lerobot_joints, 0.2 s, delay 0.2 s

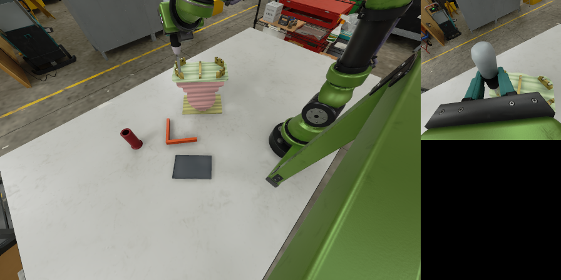R joints 0 8 44 102 -89 68 -103, 457 176 1103, 82 -26 -51, -33 -94 -5, 32. Camera 28 452 1291, 36 -36 -86, -71 -71 0
{"j1.pos": 0.2, "j2.pos": 7.9, "j3.pos": 44.0, "j4.pos": 101.8, "j5.pos": -88.7, "j6.pos": 68.3, "j7.pos": -102.8, "grip.pos": 34}

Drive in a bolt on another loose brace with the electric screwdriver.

{"j1.pos": 7.8, "j2.pos": 1.2, "j3.pos": 42.0, "j4.pos": 105.9, "j5.pos": -73.3, "j6.pos": 51.8, "j7.pos": -98.9, "grip.pos": 24}
